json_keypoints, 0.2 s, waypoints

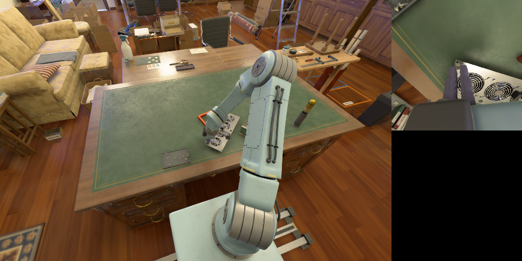R 494 -61 810, 4 16 -99, 96 -29 -1, 6. Base. Camera 14 161 1523, 62 -20 -76, -30 -95 0
{"arm": {"points": [488.9, -80.4, 927.8, 481.6, -57.0, 809.6, 506.2, -64.4, 809.4]}, "base": [0.0, 0.0, 0.000]}

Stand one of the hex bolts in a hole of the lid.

{"arm": {"points": [490.4, -75.3, 918.0, 485.6, -54.0, 799.6, 504.7, -59.8, 799.5]}, "base": [0.1, 0.2, 0.000]}
